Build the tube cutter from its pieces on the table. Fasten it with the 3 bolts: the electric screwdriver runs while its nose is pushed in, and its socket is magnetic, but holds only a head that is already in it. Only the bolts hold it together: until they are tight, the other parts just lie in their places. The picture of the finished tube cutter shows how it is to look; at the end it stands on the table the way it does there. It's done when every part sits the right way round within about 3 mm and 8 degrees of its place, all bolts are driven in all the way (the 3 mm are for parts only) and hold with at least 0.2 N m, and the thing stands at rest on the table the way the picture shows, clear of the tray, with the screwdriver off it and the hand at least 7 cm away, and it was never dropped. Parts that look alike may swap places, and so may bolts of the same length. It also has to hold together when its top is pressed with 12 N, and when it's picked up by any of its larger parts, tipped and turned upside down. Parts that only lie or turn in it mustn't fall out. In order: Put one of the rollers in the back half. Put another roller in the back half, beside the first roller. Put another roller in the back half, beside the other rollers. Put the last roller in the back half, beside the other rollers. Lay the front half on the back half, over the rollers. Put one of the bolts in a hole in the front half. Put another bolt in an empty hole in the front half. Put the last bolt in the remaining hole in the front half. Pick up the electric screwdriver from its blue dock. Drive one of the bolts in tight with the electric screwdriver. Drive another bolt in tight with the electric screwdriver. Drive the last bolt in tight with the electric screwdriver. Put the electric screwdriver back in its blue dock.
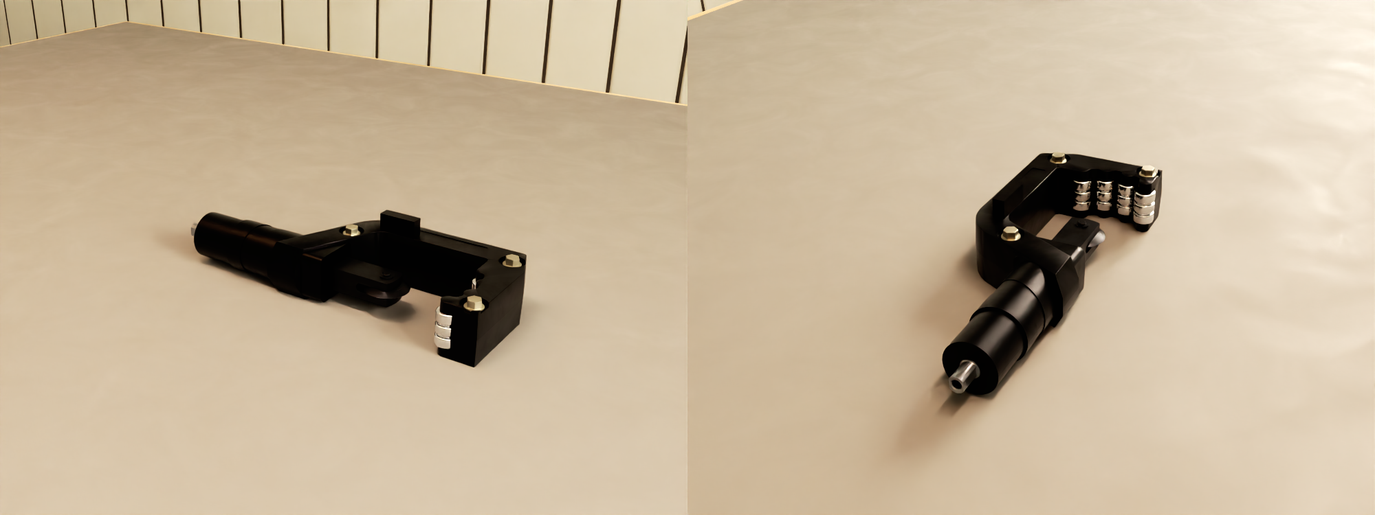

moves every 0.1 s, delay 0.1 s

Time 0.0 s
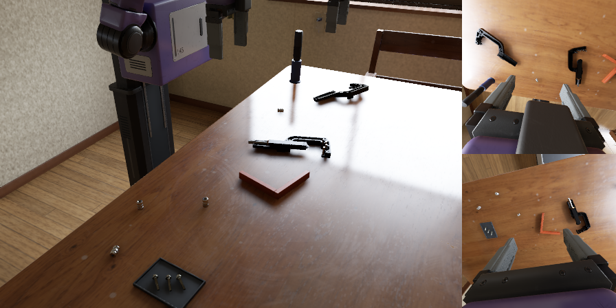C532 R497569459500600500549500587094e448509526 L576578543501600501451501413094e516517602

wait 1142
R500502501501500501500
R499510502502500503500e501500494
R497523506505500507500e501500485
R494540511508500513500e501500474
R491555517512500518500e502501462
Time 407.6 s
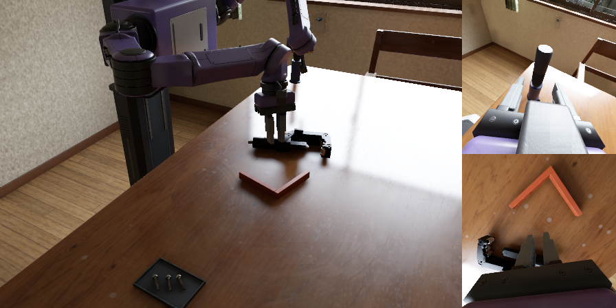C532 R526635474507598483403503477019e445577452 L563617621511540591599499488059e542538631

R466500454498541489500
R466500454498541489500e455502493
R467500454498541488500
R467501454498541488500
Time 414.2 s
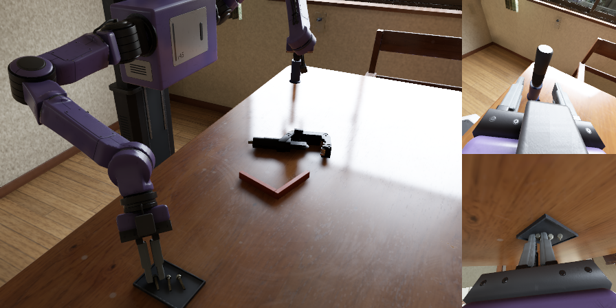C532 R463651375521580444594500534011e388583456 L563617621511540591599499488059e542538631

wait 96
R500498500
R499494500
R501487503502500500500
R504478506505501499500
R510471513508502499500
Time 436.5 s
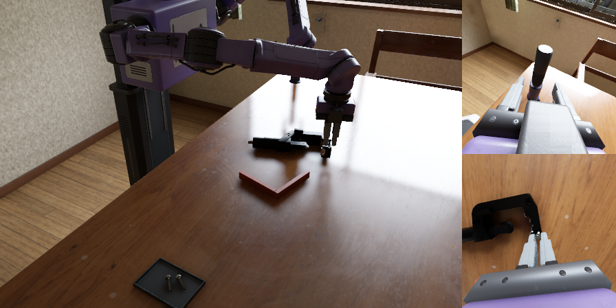C532 R567642485501600506599500484011e483574482 L563617621511540591599499488059e542539632

R500508499
R500507499
R500505499
hold
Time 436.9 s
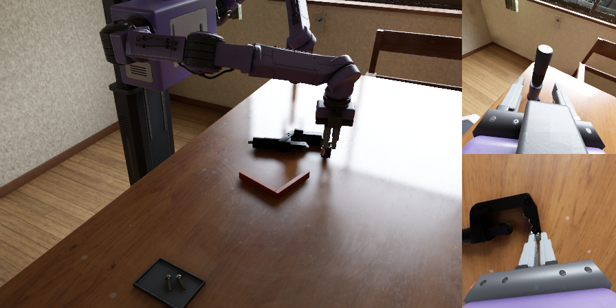C532 R567644485501599511599500484011e483576481 L563617621511540591599499488059e542539632

hold
hold
hold
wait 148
R499500500500500500504
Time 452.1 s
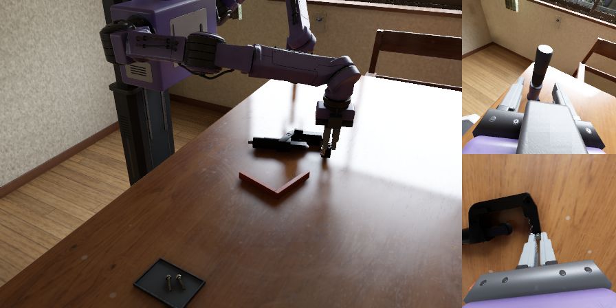C532 R567645485501599511599500484011e483577481 L563617621511540591599499488059e542539632

hold
R500500500
hold
R500498500
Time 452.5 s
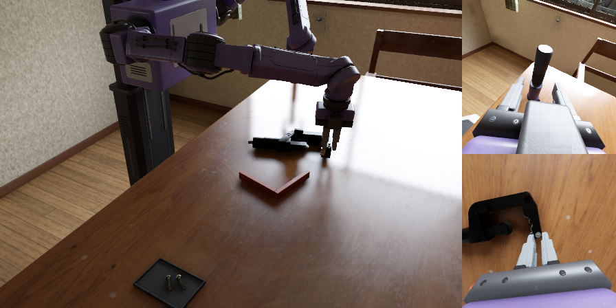C532 R567645484501599511599500484015e483577481 L563617621511540591599499488059e542539632

R500496501
R498490498499500500504
R495482495498499499500e493490491
R489476488496498499500
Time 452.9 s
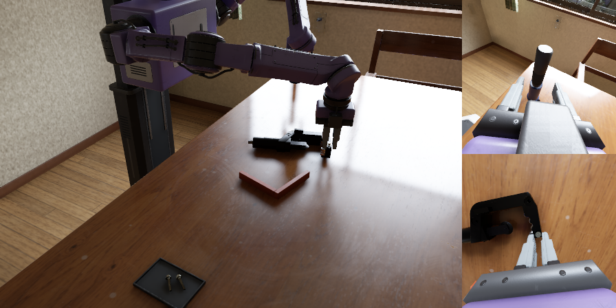C532 R567643484501599510599500484015e483576481 L563617621511540591599499488059e542539632

R481474480494496498500
R472476469493495498500e470477467
R464483460492494498500
R457490452491494498500e456484459
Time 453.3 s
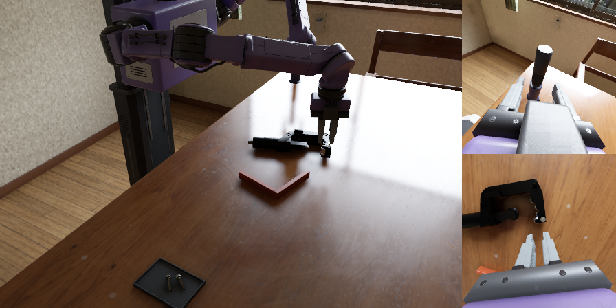C532 R561636478503600504599497488019e477570475 L563617621511540591599499488059e541539632

R452496448491494499500
R449499445490494499500
R448501444490494499500e446495466
R447502444490494499500
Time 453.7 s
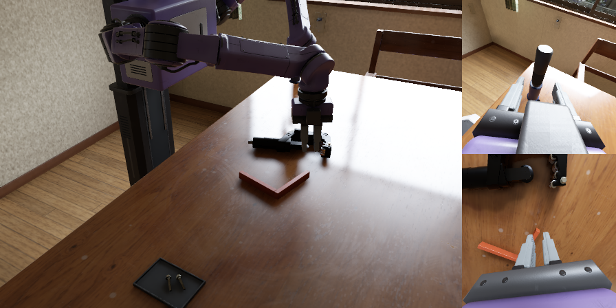C532 R547634462505600495600494495019e463566463 L563617621511540591599499488059e542539631

R446503445490494499500
R445503445490494499500e443503477
R445503445490494500500
R446502444490494500500
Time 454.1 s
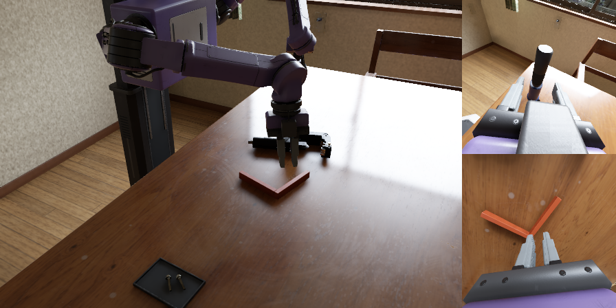C532 R531635446508599485600492502019e446565454 L563617621511540591599499488059e542539631

R447502443490494500500e445511487
R447502442490494500500
R447503442490494500500
R446503442490494500500
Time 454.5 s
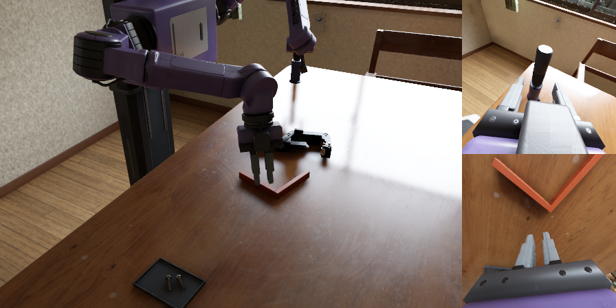C532 R515636429510596475599492509019e429568449 L563617621511540591599499488059e542538631

R446502443490494500500e448518500
R446501443489494501500
R446501444489495501500
R446502444489495501500
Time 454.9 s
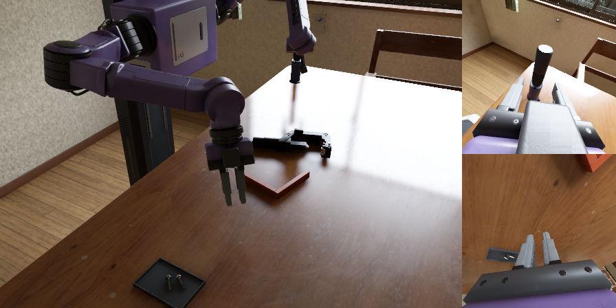C532 R499637411512593466598493516019e413572449 L563617621511540591599499488059e542538631

R448502445489495501500
R449503446489495501500
R451504447489495501500
R455507449490495501500
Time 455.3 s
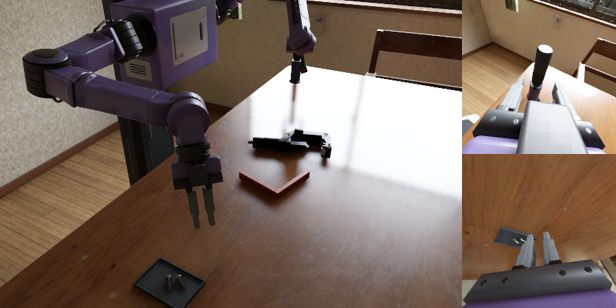C532 R483637395513589456597496522019e401577451 L563617621511540591599499488059e542538631

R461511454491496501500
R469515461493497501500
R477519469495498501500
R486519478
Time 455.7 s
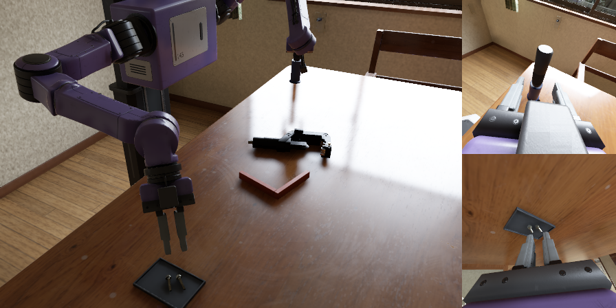C532 R472641381515585450596499526019e394581453 L563617621511540591599499488059e542538631

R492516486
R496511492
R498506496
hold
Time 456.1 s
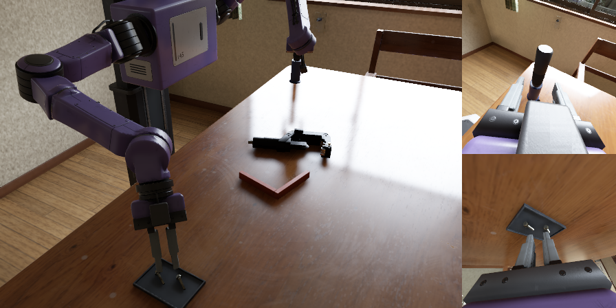C532 R469646376514584448596500527019e395581453 L563617621511540591599499488059e542538631

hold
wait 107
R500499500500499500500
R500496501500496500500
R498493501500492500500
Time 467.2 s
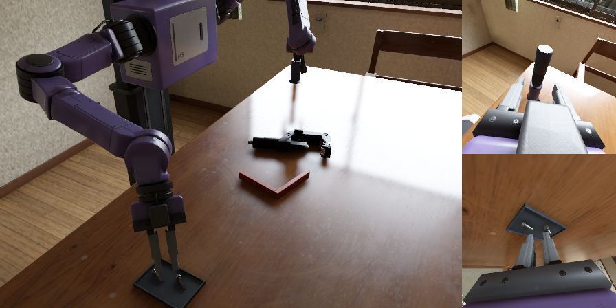C532 R469646376515584448596500528019e395581453 L563617621511540591599499488059e542538631

R495489504500484500500
R490488507501478500500
R485492509500473500500
R482498510500473499500
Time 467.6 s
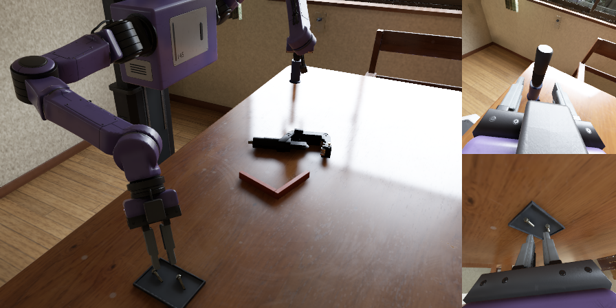C532 R467643377522584451591500542019e391582455 L563617621511540591599499488059e542538631

R483506509500477499500
R487510506500483499500
R492511504500489500500
R496510502
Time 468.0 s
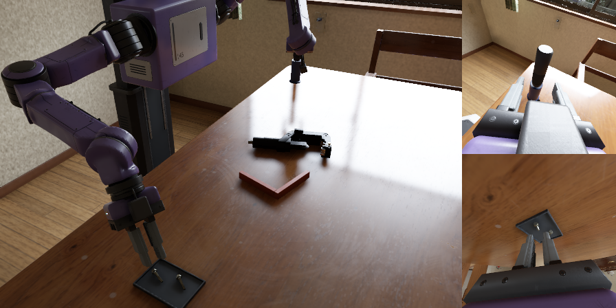C532 R462644380534584458578500562019e383587459 L562617621511540591599499488059e542538631

hold
R499503500
hold
hold
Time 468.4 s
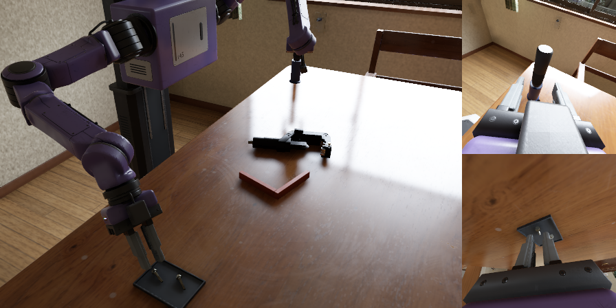C532 R461646380535584459576500565019e382587460 L563617621511540591599499488059e542538631

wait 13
R500502500
R500504500
R501507499
R501510498
R502511498500501500500
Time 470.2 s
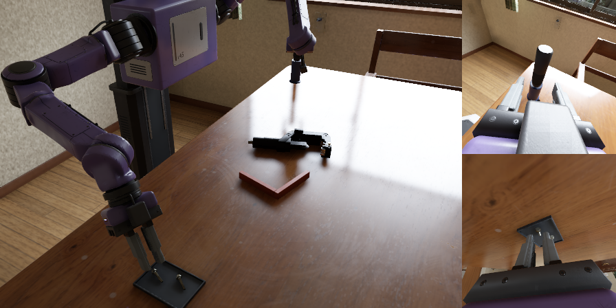C532 R461647380535584459576500565019e383587459 L563617621511540591599499488059e542538631

R503511498
R502509498
R502507499
R500504499
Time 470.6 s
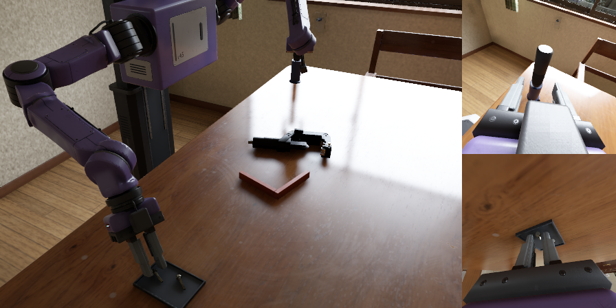C532 R462651379535584459577500564019e384586458 L563617621511540591599499488059e542538631

hold
hold
R500500500500500500495
hold
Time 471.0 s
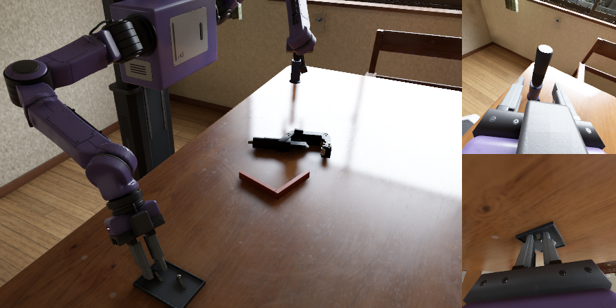C532 R462652379535584459577500564019e385586458 L563617621511540591599499488059e542538631

hold
hold
R501500500500500500496
hold
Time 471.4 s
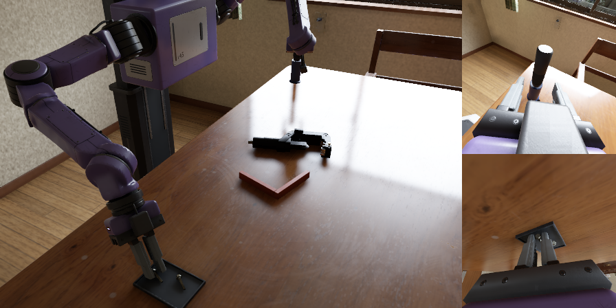C532 R462652379535584459577500564014e385586458 L563617621511540591599499488059e542538631

R500500500500500500497
hold
hold
hold
hold
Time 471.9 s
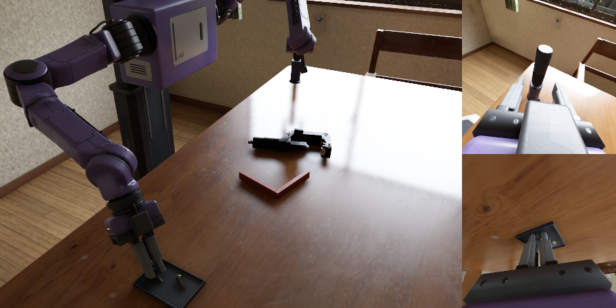C532 R462652379535584459577500564011e385586458 L563617621511540591599499488059e542538631

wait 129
R501498500
R501495500499499500500
R501489501499497501500
R502481504497491503500
R505474508495485505500
R509469514493476508500
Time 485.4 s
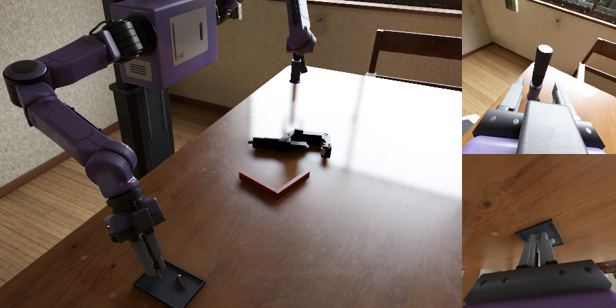C532 R462649379535584459575501566011e384586458 L563617621511540591599499488059e542538631

R515469520490470510500
R519473528489465512500
R524479536487463513500
R527486544487461513500
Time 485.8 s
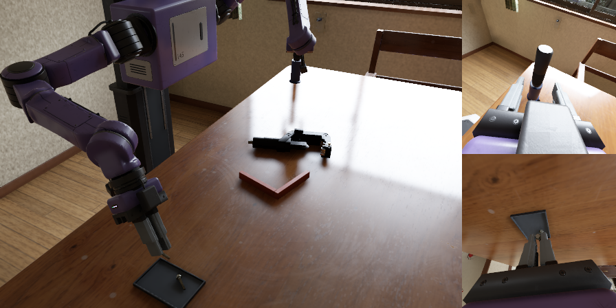C532 R466640384538584461554514583011e382587460 L563617621511540591599499488059e542538631

R530490548486461512500
R531494551486461512500
R532496552485461511500
R533496552485461511500
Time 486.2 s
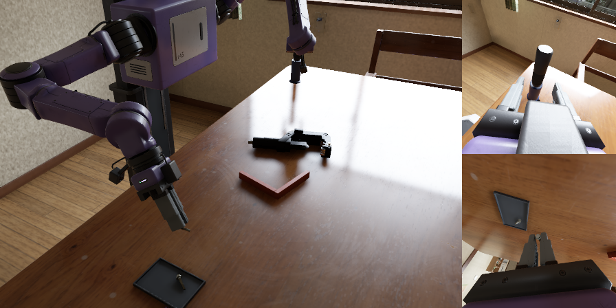C532 R474637397542584465514531594011e380588461 L563617621511540591599499488059e542538631

R534496553485461510500
R534497552484461510500
R534498552484461509500
R533498553484461509500
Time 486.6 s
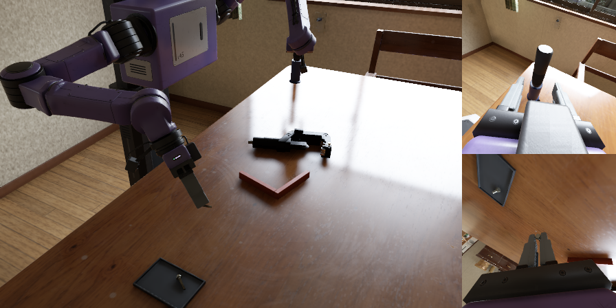C532 R484635413546584470473546585011e381587460 L563617621511540591599499488059e542538631

R533497553483461508500
R532496554483461508500
R532495555482461507500
R532495554482461507500
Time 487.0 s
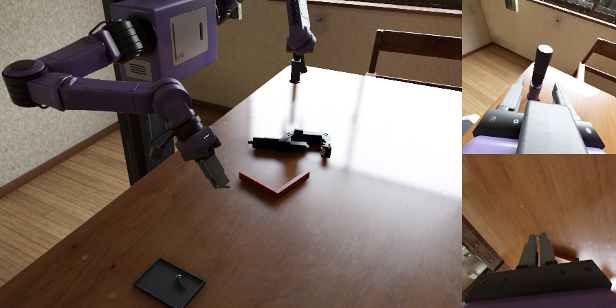C532 R494635428549583474439554557011e385585458 L563617621511540591599499488059e542538631

R532495554482461506500
R533496554481462506500
R533497554481462505500
R534497554480462505500
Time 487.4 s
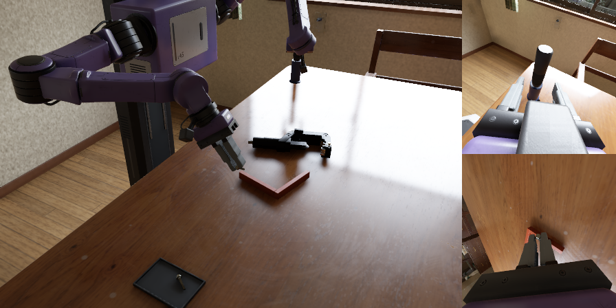C532 R504633444553582479419556517011e391582454 L563617621511540591599499488059e542538631

R534496554480462504500e538484488
R534494555480462504500
R533494555480462503500
R533494555479462502500
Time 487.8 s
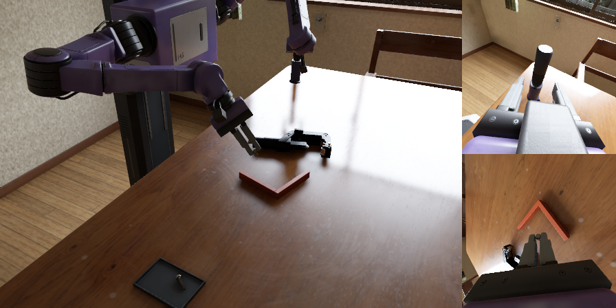C532 R514632460556581484418551473011e403576450 L563617621511540591599499488059e542539632

R533496554479462502500e548483495
R534496553478463501500
R534496552478463501500
R534497552478463500500
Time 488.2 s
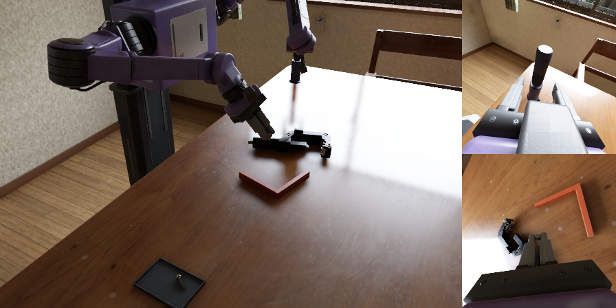C532 R524630477559580489436538433011e417570449 L563617621511540591599499488059e542539631

R531499550478464500500
R528503546479465500500
R524508539481469499500e540495509
R520514532485475499500
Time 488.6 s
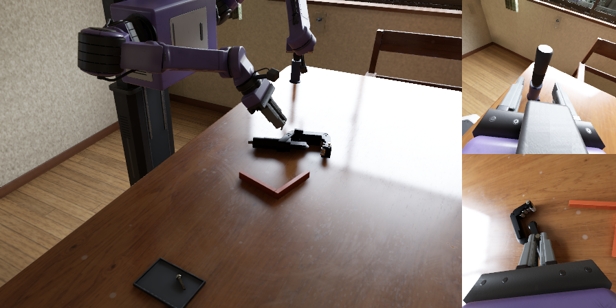C532 R534630492562578493467519408011e433565450 L563617621511540591599499488059e542538631

R516518524489482499500
R511521517
R507522512
R504518507
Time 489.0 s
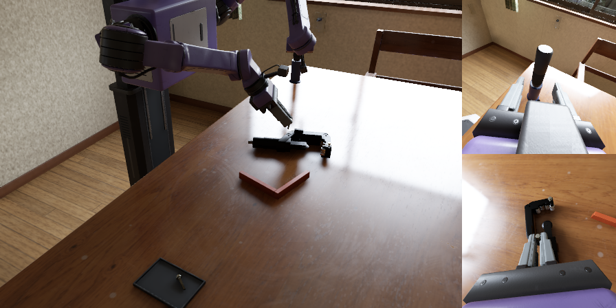C532 R540634501564577497489505401011e443565453 L563617621511540591599499488059e542539632

R501513504
hold
hold
R500501500
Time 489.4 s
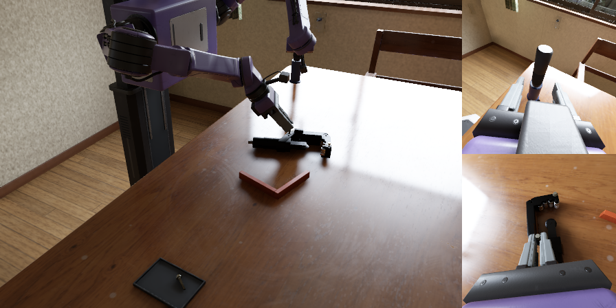C532 R541639502564577497490505401011e446567453 L563617621511540591599499488059e542539632

hold
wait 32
R500501500499500500500
R499502500
R499503499499500501500
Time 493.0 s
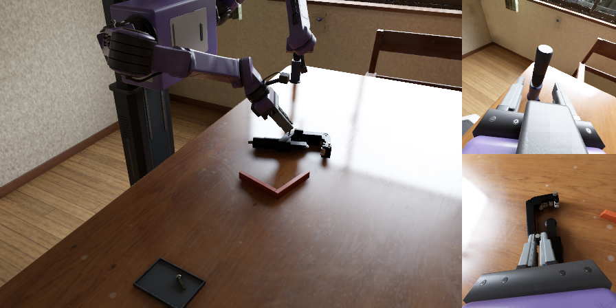C532 R541640502564577497490504401011e446567453 L563617621511540591599499488059e542539631

R499503499499500501500e501504499
hold
R500502500
R500502500
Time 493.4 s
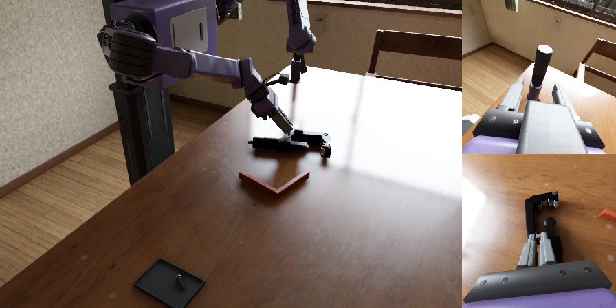C532 R541640502563577496490503401011e447568453 L563617621511540591599499488059e542538631

R500502501
hold
R499501500
hold
R499500499
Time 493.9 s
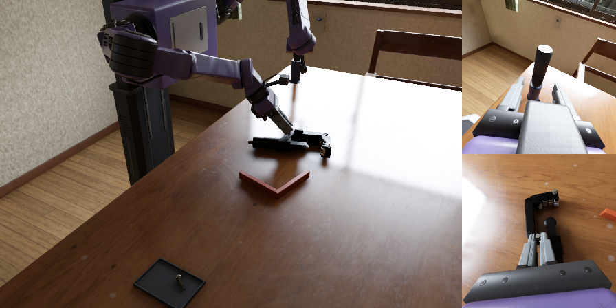C532 R541641502563577496490503401011e447569453 L563617621511540591599499488059e542538631

R500500499
R501500499
R501500500
R500500500
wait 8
R499502500
R499504500
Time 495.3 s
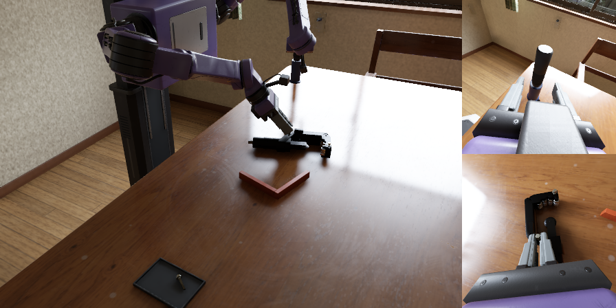C532 R541641502563577496490503401011e447569453 L563617621511540591599499488059e542538631

R499504500500500504500
R499503500501500510500
R499501500502500518500
R499500500502499526500e523480516
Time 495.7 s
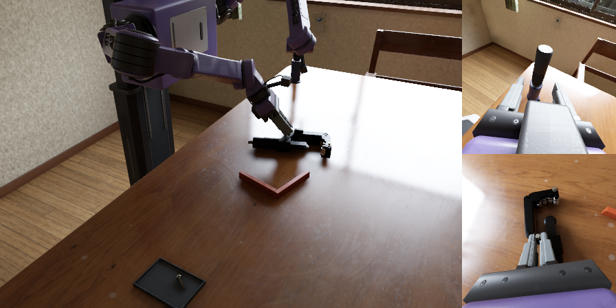C532 R541642502560580497490503401011e448568454 L563617621511540591599499488059e542538631

R498499500503499531500
R498498500503499534508
R499497500504499535500
R499497500504499536500
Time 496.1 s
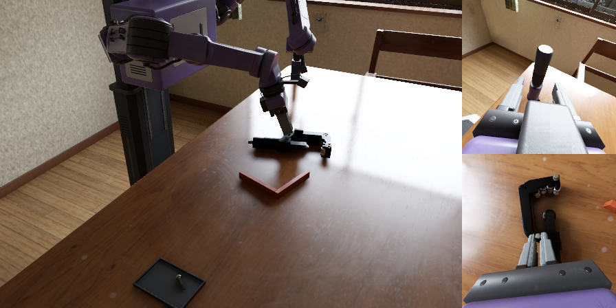C532 R540642502532595499490503401012e455562459 L563617621511540591599499488059e542539632

R500496501504499536500
R500496502504499536500e545508534
R500496502503499528500
R500497502502499518500
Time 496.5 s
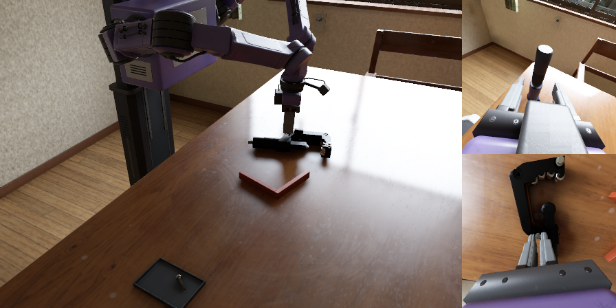C532 R540641502494600504489503401012e468561467 L563617621511540591599499488059e542539632

R499499501500499504500
R498500501499500493500
R497501501498500485500
R496502500499501481500
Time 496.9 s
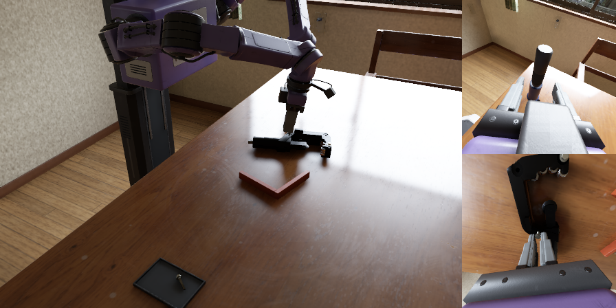C532 R540641502489599504490503401011e472563471 L563617621511540591599499488059e542539631

R496503500499501482500
R497504500499500484500
R498505501499500489500
R498507501
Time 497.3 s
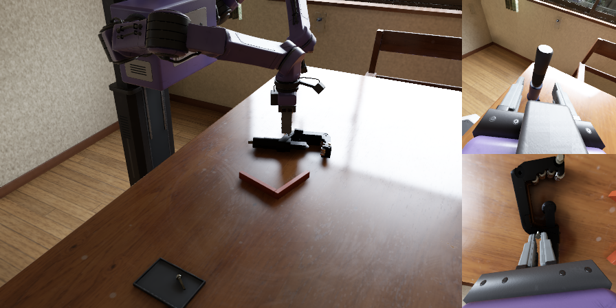C532 R539642502507600503490503401011e465561465 L563617621511540591599499488059e542539631

R499507501
R500506500
hold
hold
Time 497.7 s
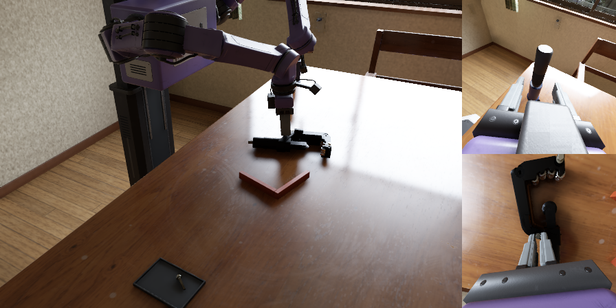C532 R539644503511599502490503401011e463561464 L563617621511540591599499488059e542539631

hold
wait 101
R500500500500500500514
R500500500500500500504
R500499500
